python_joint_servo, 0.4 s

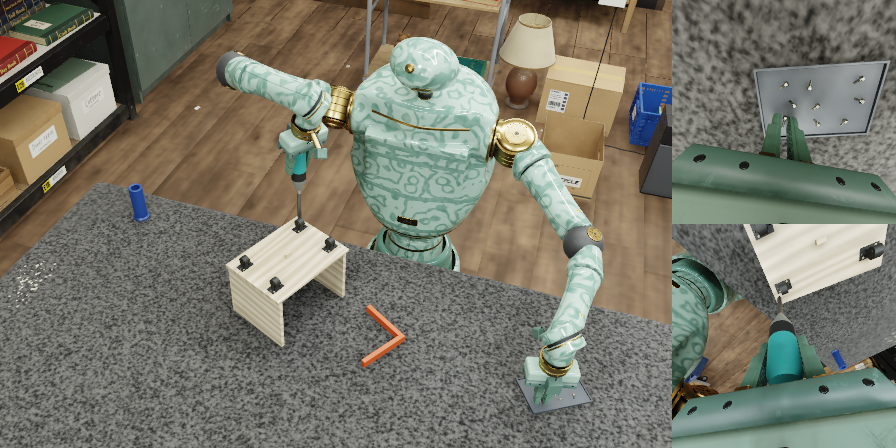R joints 147 46 -104 115 -108 142 -48, 384 -242 1106, -13 -23 -97, 86 -51 1, 37. L joints 74 47 -60 60 102 -106 58, 600 436 776, 0 0 -100, -27 96 0, 9. Torso joints 228. Base. Camera 1602 268 2087, -71 -24 -66, -33 94 2
right.servo_j([2.573, 0.807, -1.816, 2.007, -1.891, 2.470, -0.838])
right.gripper.move(0.037)
left.servo_j([1.298, 0.813, -1.045, 1.047, 1.786, -1.847, 1.010])
left.gripper.move(0.009)
torso.move(0.228)
base.move(0.000, 0.000, 0.000)

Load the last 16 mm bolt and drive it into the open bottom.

right.servo_j([2.569, 0.816, -1.813, 2.010, -1.890, 2.464, -0.838])
right.gripper.move(0.000)
left.servo_j([1.310, 0.812, -1.044, 1.043, 1.795, -1.863, 1.014])
left.gripper.move(0.010)
